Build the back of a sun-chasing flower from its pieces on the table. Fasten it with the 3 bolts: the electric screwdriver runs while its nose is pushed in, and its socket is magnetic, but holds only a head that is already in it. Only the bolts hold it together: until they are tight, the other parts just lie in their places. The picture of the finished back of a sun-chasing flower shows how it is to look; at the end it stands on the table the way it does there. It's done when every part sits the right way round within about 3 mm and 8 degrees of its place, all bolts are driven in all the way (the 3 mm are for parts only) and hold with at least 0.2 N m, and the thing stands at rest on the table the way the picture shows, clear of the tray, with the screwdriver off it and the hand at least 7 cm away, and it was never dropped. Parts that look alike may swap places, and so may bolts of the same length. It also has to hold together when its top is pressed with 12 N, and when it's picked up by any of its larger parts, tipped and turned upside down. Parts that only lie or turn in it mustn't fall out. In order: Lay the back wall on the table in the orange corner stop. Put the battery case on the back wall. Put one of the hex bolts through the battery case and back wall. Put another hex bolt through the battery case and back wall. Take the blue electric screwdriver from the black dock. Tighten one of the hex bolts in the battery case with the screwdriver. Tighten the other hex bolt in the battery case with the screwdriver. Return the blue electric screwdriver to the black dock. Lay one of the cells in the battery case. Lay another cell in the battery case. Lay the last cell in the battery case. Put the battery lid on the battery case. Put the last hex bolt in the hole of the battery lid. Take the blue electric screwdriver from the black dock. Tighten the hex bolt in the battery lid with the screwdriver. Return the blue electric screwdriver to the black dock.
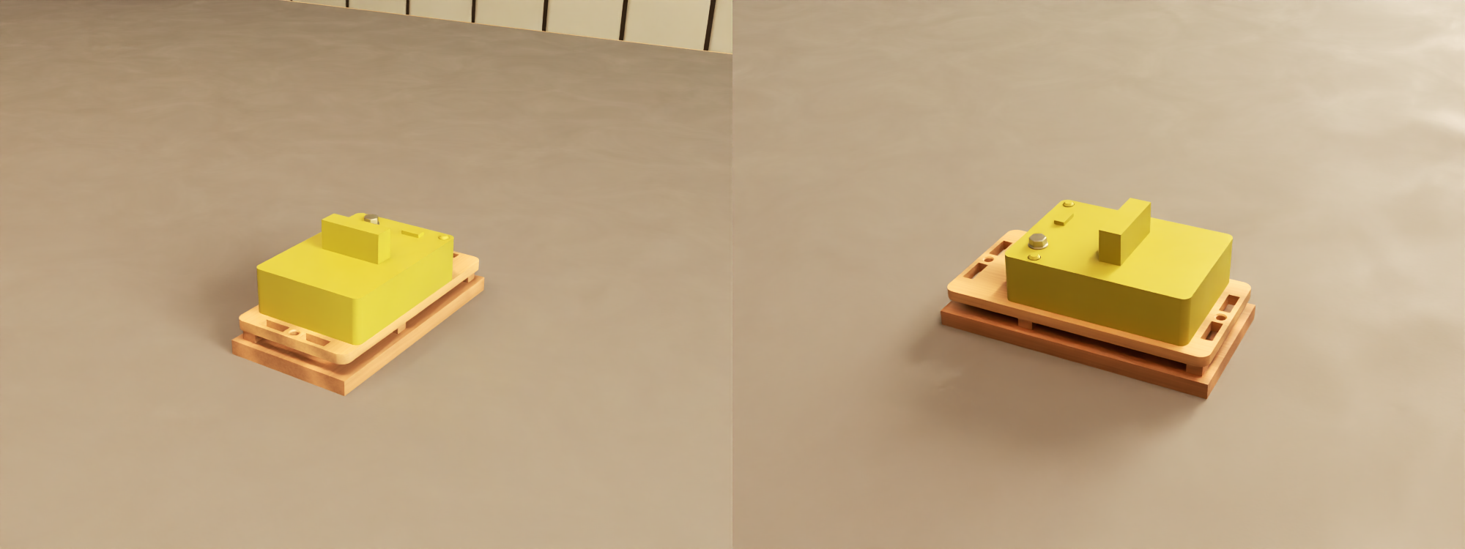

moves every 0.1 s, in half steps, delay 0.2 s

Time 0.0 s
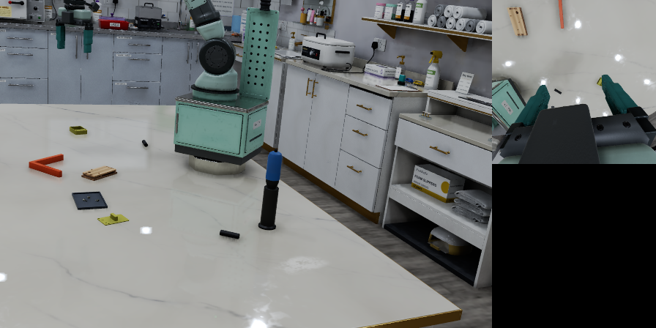C517 R362566735500600500407500536094e437476735

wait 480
R501502497
R505506491
R510514481500502500500
R516528465
R522540452500502500500
R526552437500504500500
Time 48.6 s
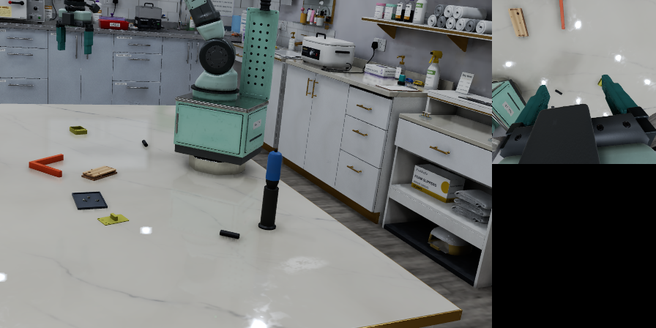C517 R363568732500600500407500536094e438476733

R530560430500506500474
R534564430500506500500
R538566433500504500500
R534570434500504500500
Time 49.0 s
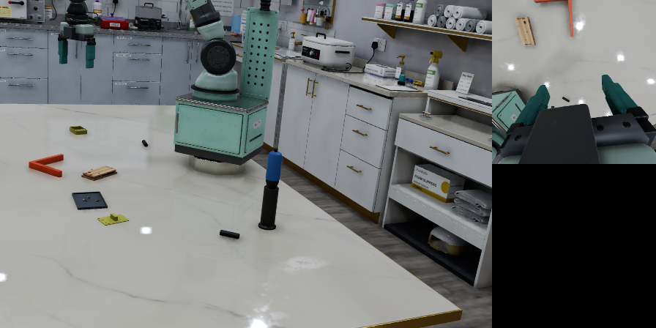C517 R369579719500600500408500539089e437477728

R529568439500504500500
R527570439500504500500
R526570437498504501500
R526570436498504501500
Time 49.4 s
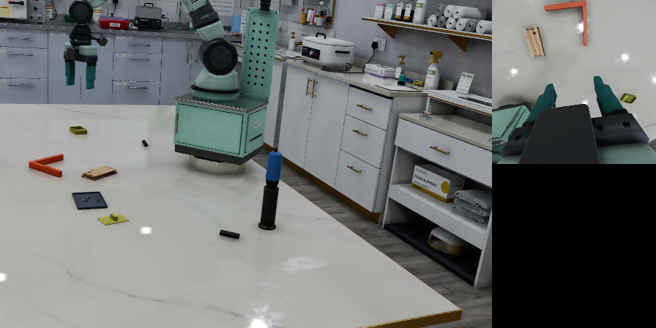C517 R376594705500600500409500542068e432480721

R524570436500504500500
R525572438500504500500
R529576439500504500500
R531576442500504500500
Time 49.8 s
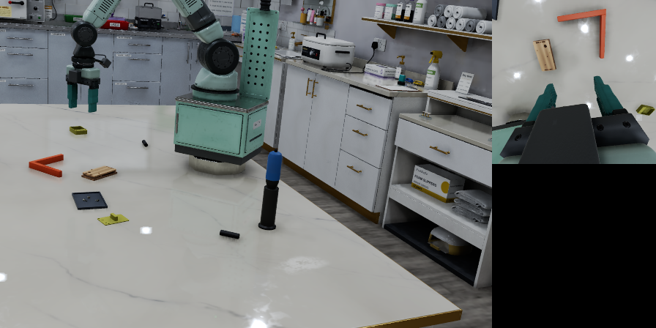C517 R381609692500600500411500545068e426487711

R529576445500504500500
R525574449498504501500
R525574449498504501500
R522568452
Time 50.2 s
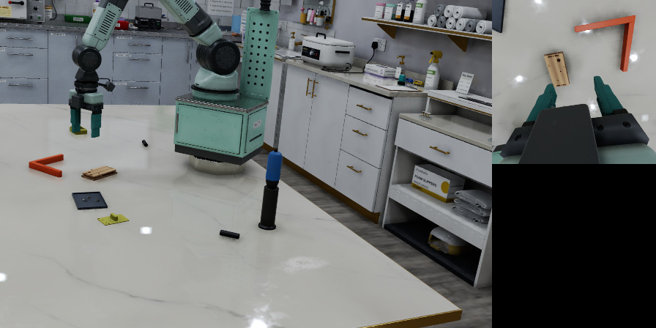C517 R387626680500600501412500548068e421497698

R518560458500502500500
R512542471
R510526483500502500500
R504512494
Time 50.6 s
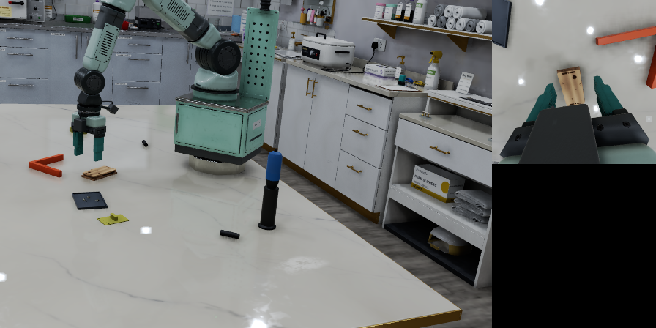C517 R392640670500600500413500550068e419507688

hold
R500500500
hold
hold
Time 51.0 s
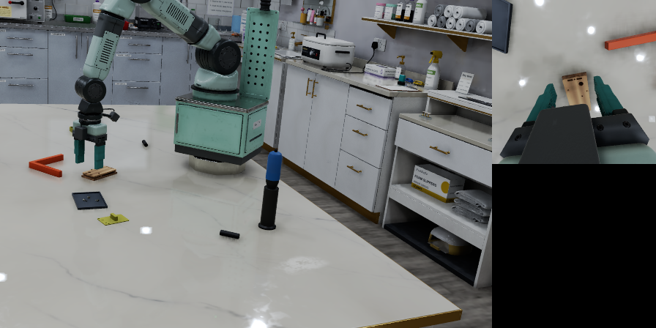C517 R393642669500600500413500550068e418508687

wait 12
R500504500
R497512499
R497522499
R497532497
R498536496
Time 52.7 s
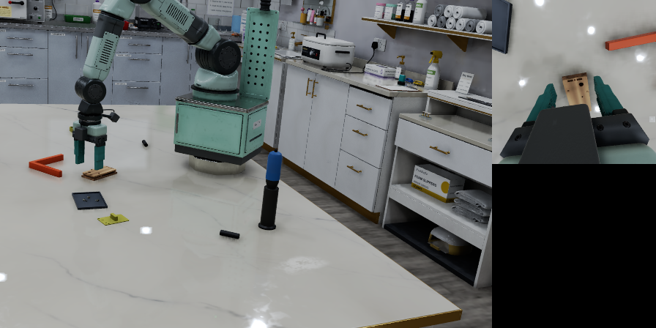C517 R392643669500600500413500550068e418509687

R499532498
R500526500
R498516501
hold
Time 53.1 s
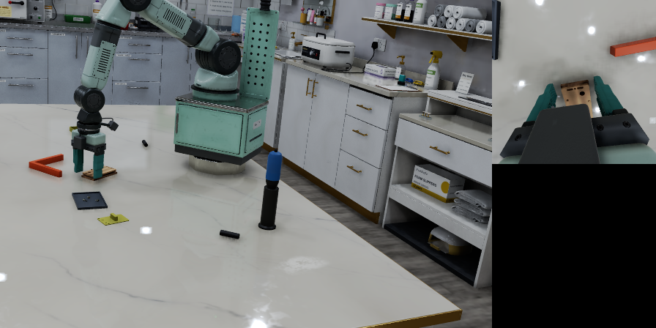C517 R392650668500600500413500550068e415515685

R500502500
R500500500498500501460
R500500500500500500460
R500500500500500500460
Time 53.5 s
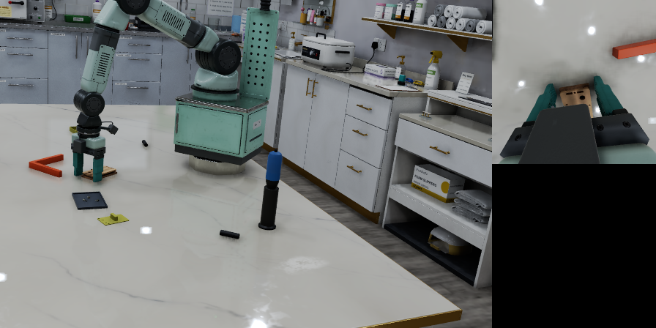C517 R392652668500600500413500550068e414516685

R500500500500500500460
R500500500500500500490
R500500500500500500490
R500500500500500500490
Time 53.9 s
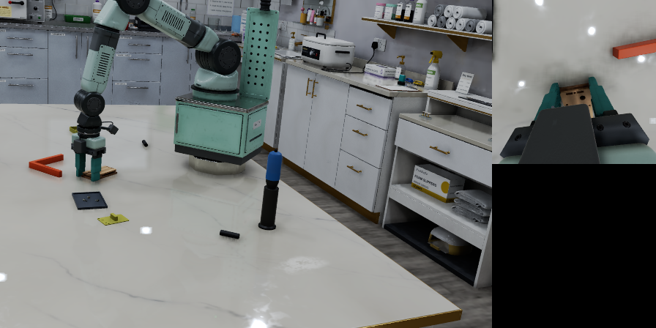C517 R392652669500600500413500550050e414516685

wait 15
R500496500
R500492500
R501484502500504500500
R500476504500512500500
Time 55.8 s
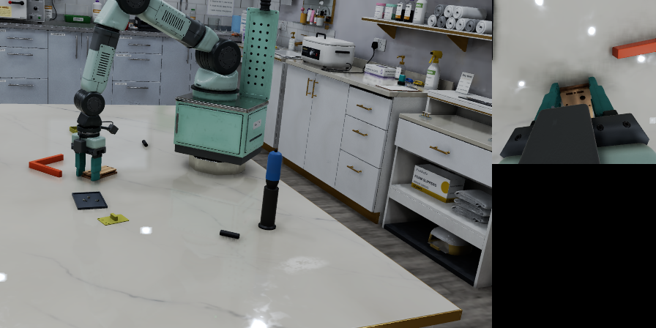C517 R392651669500600500413500550050e414516685

R497472510500526500500
R493472514500540500500
R492476516500552500500
R489478520500562500500
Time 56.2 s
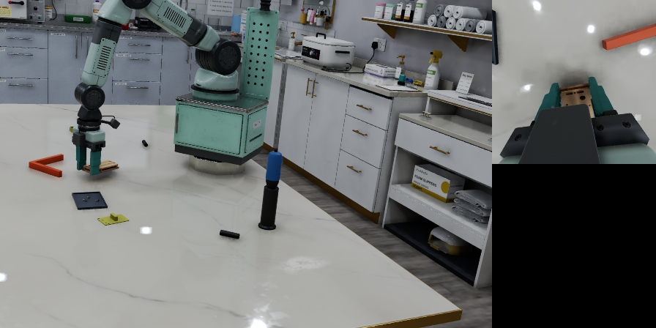C517 R391646670500600500424500565050e417511686

R487482522500568500500
R487486521499568498500
R489488520499568498500
R487490522500568500500
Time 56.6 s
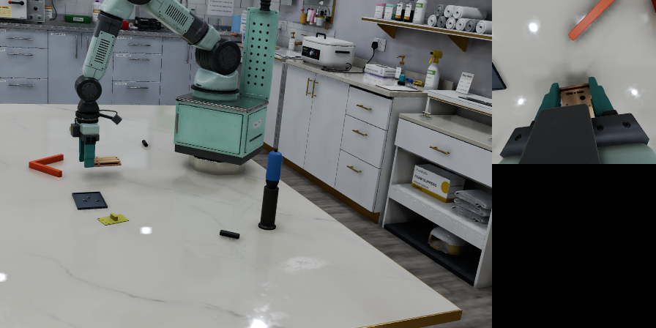C517 R389642675500600500463500593050e418508687

R489492522500568500500
R489492522500568500500
R490494523502568499500
R488494524502568499500
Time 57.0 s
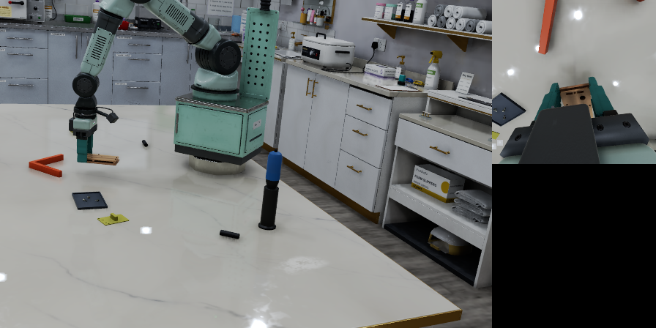C517 R386640679500600499512501599050e419507687

R488496524500568500500
R489496520500570500500
R489496520500570500500
R486498519500566500500
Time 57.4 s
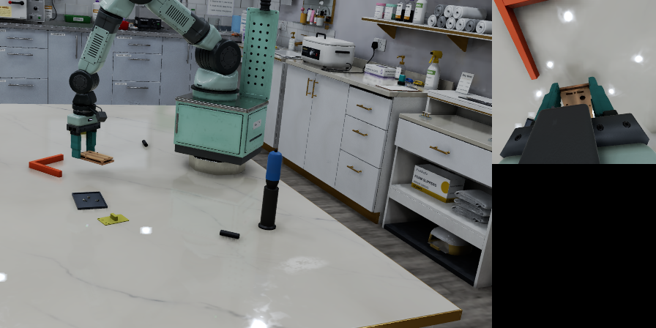C517 R384639684500600500560500580050e420507686

R487500521500566500500
R487500521500568500500
R487500521501570502500
R489502520500568500500
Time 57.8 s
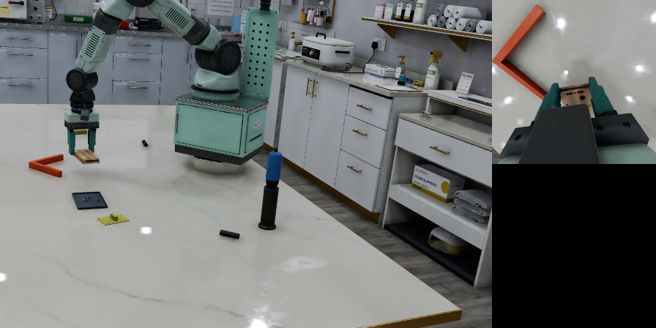C517 R381639688500600500591500541050e421509683

R487506522500568500500
R487506522500568500500
R488508524500568500500
R487510522500568500500
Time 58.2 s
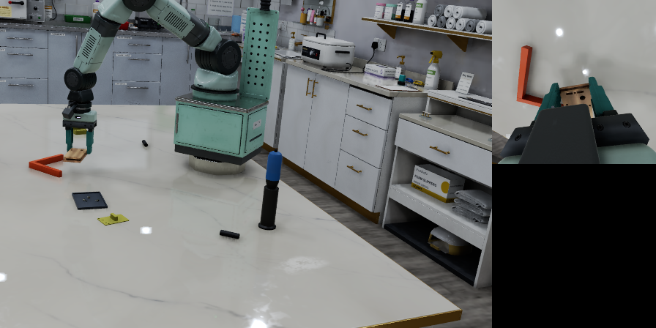C517 R378640693500600500600500491050e420512681

R489512522500564500500
R490512519500558500500
R493510514501544502500
R495508509501530502500
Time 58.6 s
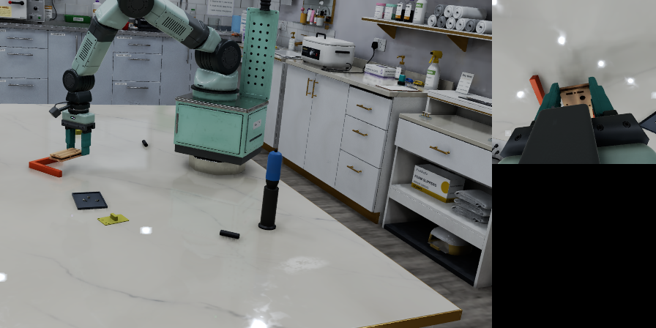C517 R376642697500600500587500451050e419515680

R498504505500518500500
hold
hold
R500500500
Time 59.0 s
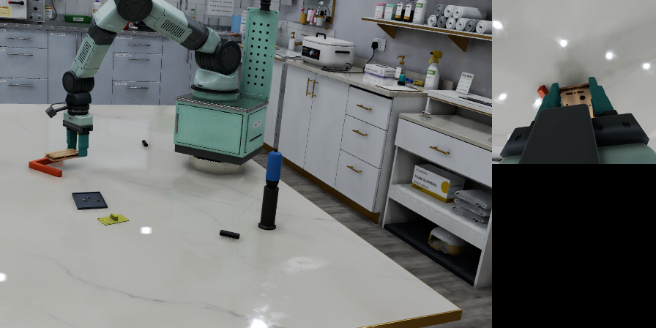C517 R375643699500600500575500434050e418518679

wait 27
R496504502
R489508505
R485516506
R483524507500502500500
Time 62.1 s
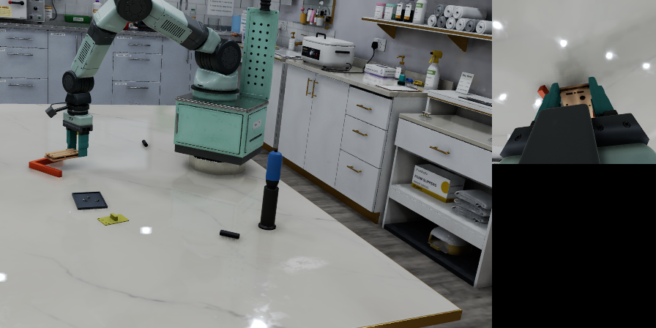C517 R375644699500600500576500435050e417519679

R484528502
R489526500
R493520499
R493514499
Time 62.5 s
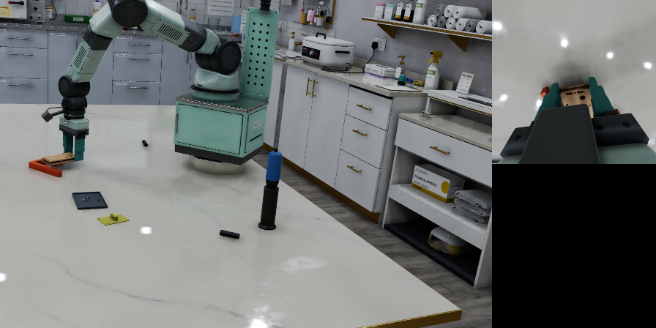C517 R371649700500600500575500434050e414524679

R490506497
R493502499
R496500500
hold
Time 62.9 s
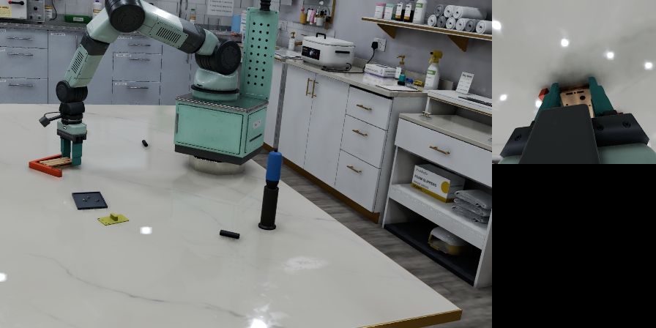C517 R370651700500600500575500434050e413526679

hold
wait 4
R500502500
R500504500
R500508500
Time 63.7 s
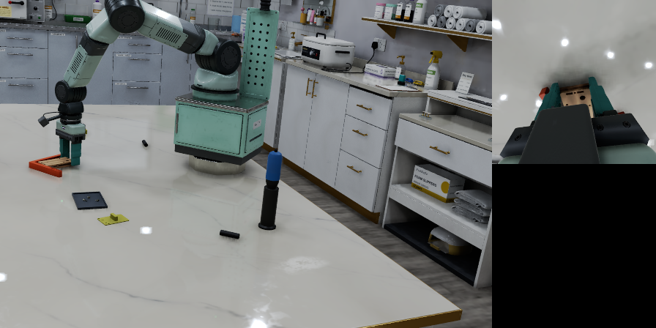C517 R369651700500600500575500434050e413526679

R500510500
R500508500
R500500500
hold
hold
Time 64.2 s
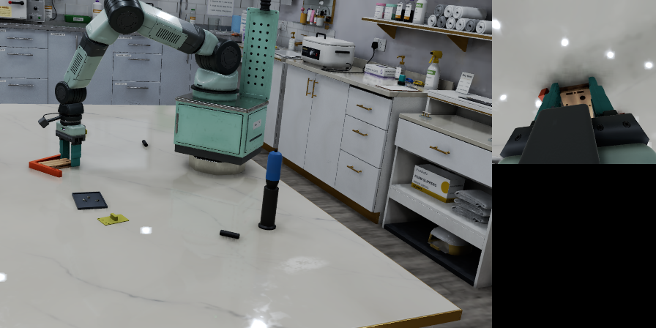C517 R370652700500600500575500434050e413527680

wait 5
R500500500500500500514
R500500500502500499506
hold
hold
R500498500
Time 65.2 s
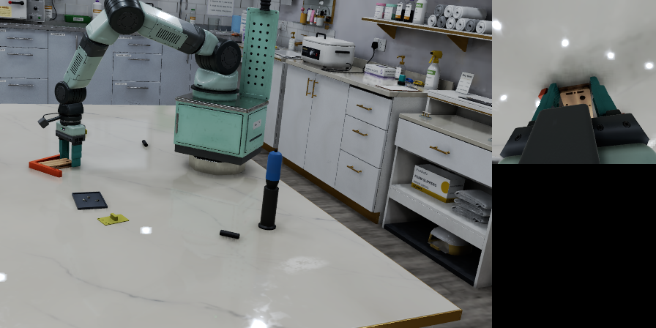C517 R370652699500600501575500434056e413527679

R500492500
R500484500
R500476500
R500472500
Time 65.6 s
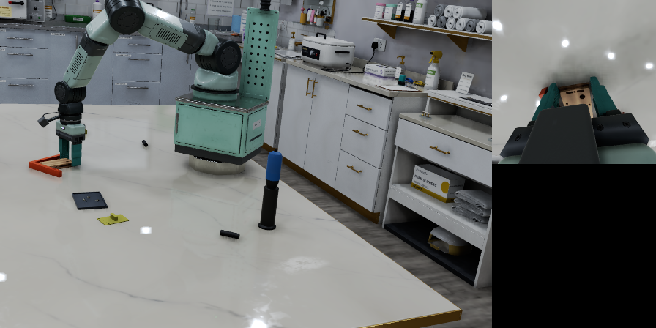C517 R370650700500600501575500434056e414526679

R500476500
R502486499
R502494499
R500498500
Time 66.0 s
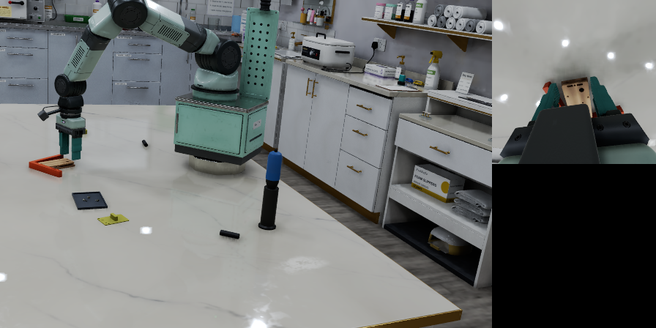C517 R370646700500600501575500434056e415523679

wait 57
R500498500
R498494501
R497486508
R495478524
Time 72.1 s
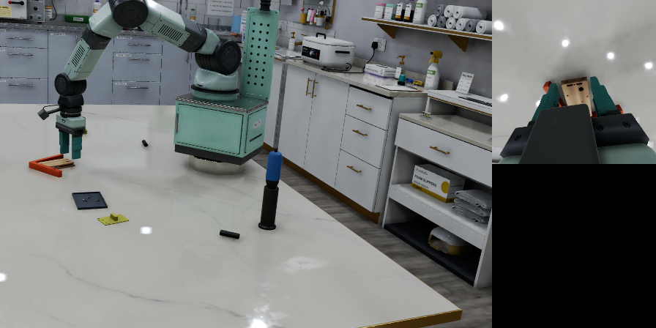C517 R370645700500600501575500434056e416522679

R490474545500502500500
R487474568500504500500
R484476588500506500500
R482482598499506498500
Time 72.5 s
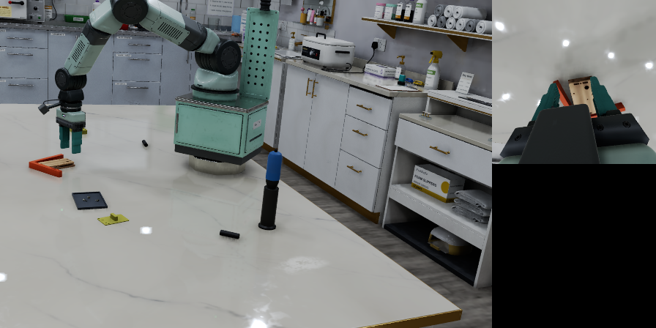C517 R368640706500600501575501433056e414518684

R481486601500506500527
R481490601500506500500
R481492603
R477496598500504500500
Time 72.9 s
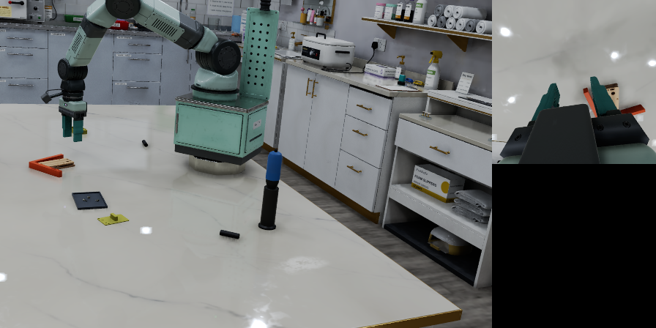C517 R364637727500600501572500430068e407517696

R475498599500506500500
R477500602500506500500
R479502602500506500500
R475504603501506502500
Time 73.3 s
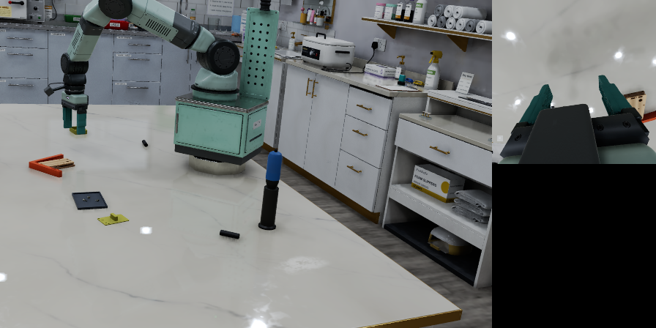C517 R359636748501600500569500428083e400520710

R476508605501506502500
R478508606500504500500
R481510607500504500500
R480514599500506500500
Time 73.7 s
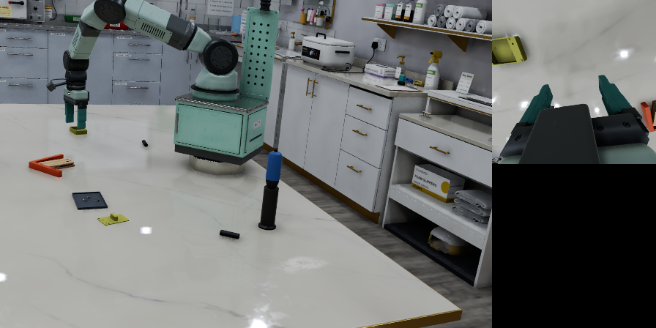C517 R354637767500600500566500425083e396525721

R478518595501506502500
R480520588501504502500
R484518573500504500500
R490512549
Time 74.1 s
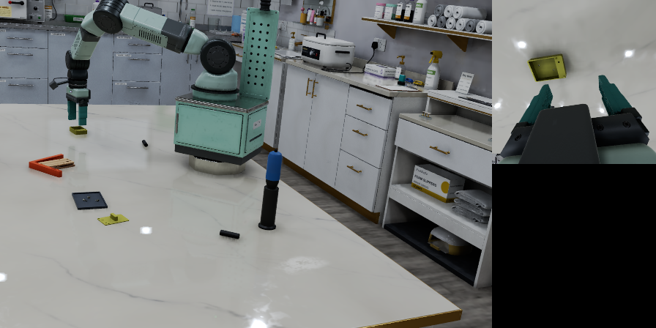C517 R350640791500600500563500422083e391536741

R492506527
R496504510
hold
hold
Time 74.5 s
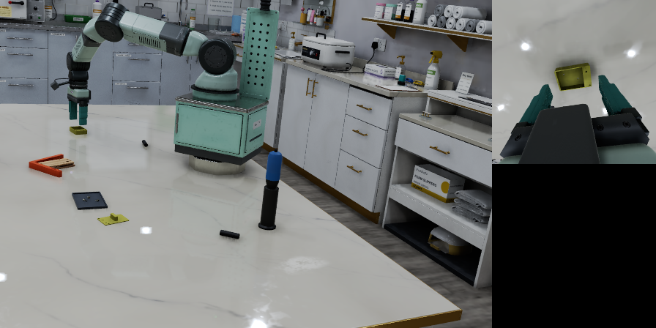C517 R347643801501600500562500422083e391541747

hold
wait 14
R500502500
R502512499500502500500
R503522497
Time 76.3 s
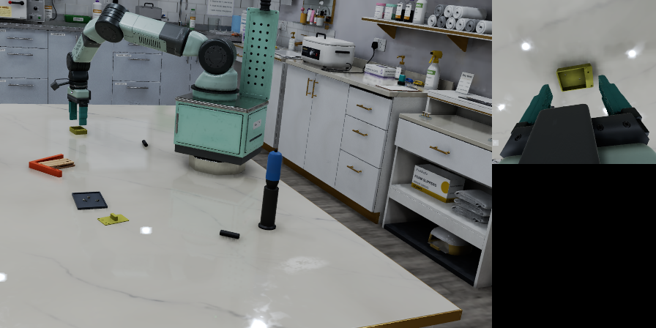C517 R347643801500600500562500422083e391541747

R503532497e497524497
R501534497
R501528497
R500514500501502502500
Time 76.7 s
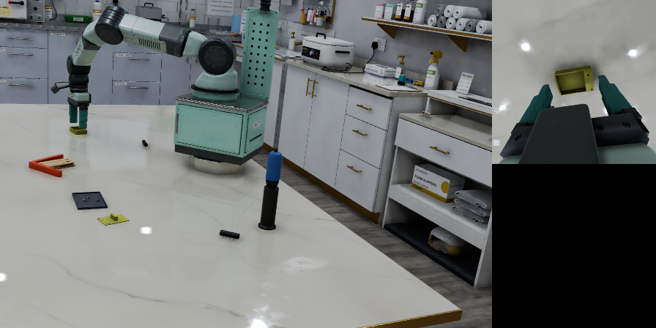C517 R348648800501600500561500421083e390545747

hold
hold
R500500500500500500460
R500500500500500500460
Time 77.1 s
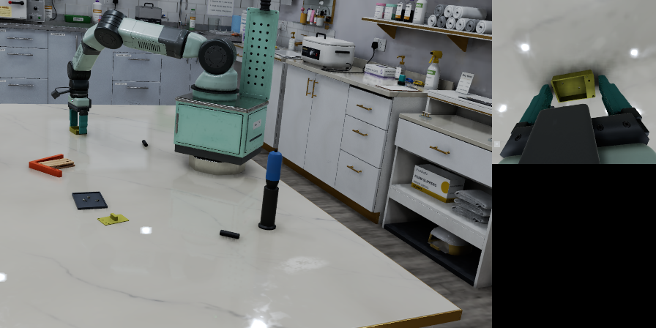C517 R348651800500600500561500420083e390546747

R500500500500500500460
R500500500500500500460
R500500500500500500490
R500500500500500500490
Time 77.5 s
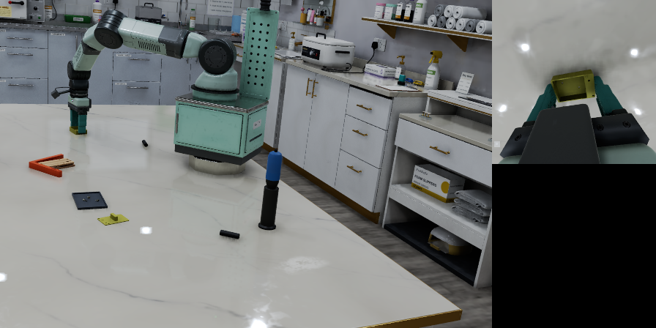C517 R348651800500600500561500420066e390546747

R500500500500500500490
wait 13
R500494500
R499486498500498500500
R501478487500492500500
R503472471499486498500
R502468452499476498500
